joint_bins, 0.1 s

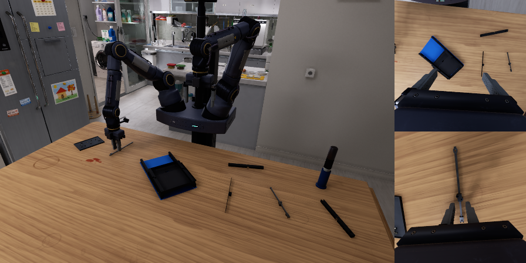R joints 14 47 -12 107 -29 21 14, 416 -324 25, 0 0 -100, 15 99 0, 25. L joints -19 13 0 96 -19 79 24, 414 169 380, 0 0 -100, 0 100 0, 110. Torso joints 553. Base. Camera 1301 503 723, -83 -32 -46, -37 93 3

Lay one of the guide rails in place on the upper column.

128 129 128 127 128 127 128 59 128 128 128 128 128 128 128 255 128 128 128 128
